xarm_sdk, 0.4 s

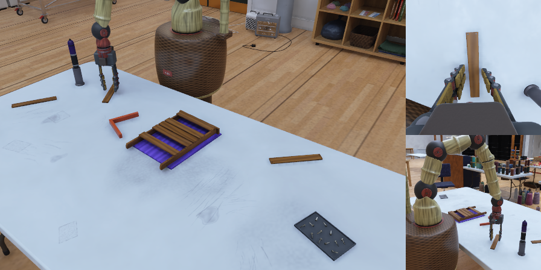R 459 -151 37, 0 0 -100, 54 -84 0, 44. Base. Camera 1422 1131 828, -66 -49 -58, -60 80 0
arm.set_servo_cartesian([458.5, -150.9, 37.1, 179.9, -0.2, 32.6])
arm.set_gripper_position(285)
base.move(0.0, 0.0, 0.0)

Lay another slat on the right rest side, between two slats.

arm.set_servo_cartesian([459.0, -151.7, 22.9, 179.7, -0.4, 32.6])
base.move(0.0, -0.2, 0.0)
